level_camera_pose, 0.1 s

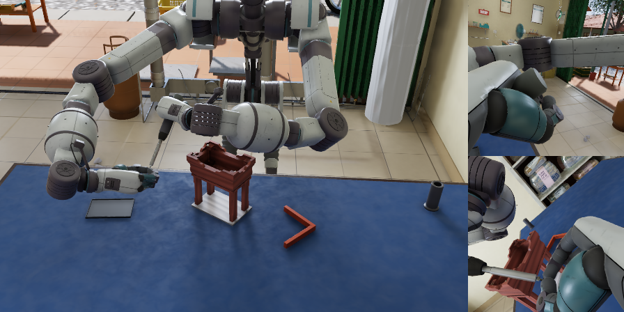R -248 828 1170, 47 33 81, 85 6 -52, 0, tips 25 50 132, 28 66 134, 9 54 87. L -187 742 1356, -6 67 74, 93 31 -20, 0, tips 47 -80 126, 30 -52 80, 7 -50 80. Base. Camera 1803, 0 55 83, 100 0 0
R438707542547533581585506448000t500500500i500500500m500500500 L453686589494567574593531480000t500500500i500500500m500500500 B500500500

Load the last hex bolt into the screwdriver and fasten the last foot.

R438707543547533581585506448000t500501499i500498499 L453685589494567574593530480000t496492494i501495490m499498495
